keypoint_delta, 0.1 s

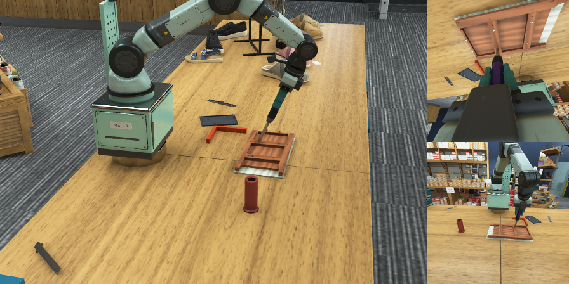R 218 714 1838, -37 92 10, -25 1 -97, 27. Camera 901, -1 43 90, 100 1 0

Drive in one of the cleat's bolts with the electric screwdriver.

R503499500491500473505500526
